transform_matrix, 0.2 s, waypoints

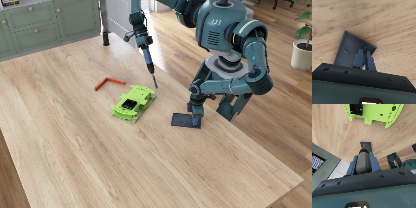R 429 -55 268, 0 50 -87, -62 -68 -39, 31. L 330 211 20, 0 0 -100, 45 89 0, 10. Base. Camera 1107 1067 1017, -43 -67 -61, -84 54 0
right matrix: 0.786 -0.618 -0.005 0.429 -0.533 -0.683 0.500 -0.055 -0.312 -0.390 -0.866 0.268; gripper: 0.031
left matrix: -0.894 0.449 -0.001 0.330 0.449 0.894 0.001 0.211 0.002 0.000 -1.000 0.020; gripper: 0.010
base: 0.000 0.000 0.000

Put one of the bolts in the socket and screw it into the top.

right matrix: 0.786 -0.618 -0.005 0.429 -0.533 -0.682 0.501 -0.055 -0.313 -0.392 -0.865 0.269; gripper: 0.000
left matrix: -0.895 0.445 -0.001 0.329 0.445 0.895 0.001 0.212 0.001 0.000 -1.000 0.014
